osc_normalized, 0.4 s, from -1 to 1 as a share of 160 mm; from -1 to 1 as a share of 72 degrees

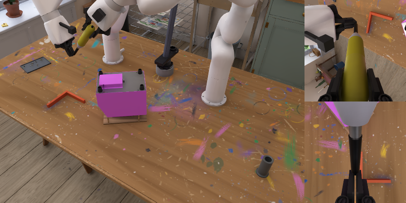R 424 -254 268, 0 45 -89, 100 -1 0, 2. L 424 -100 416, 26 -61 -75, -7 76 -64, 33. Camera 1132 648 928, -63 -41 -66, -55 84 1

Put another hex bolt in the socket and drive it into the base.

[0.003, -0.029, -0.032, 0.000, 0.000, 0.000, 0.78, 0.002, 0.016, 0.021, 0.008, 0.001, -0.002, 1.00]
